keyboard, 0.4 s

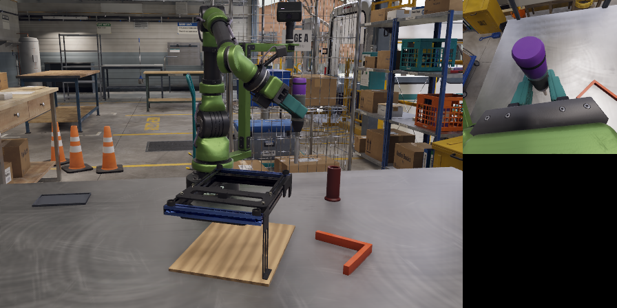R 166 142 1109, 76 58 28, 33 2 -94, 33. Camera 431, 0 22 97, 100 0 0

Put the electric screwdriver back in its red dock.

> d64 f5 w65 q16 x33
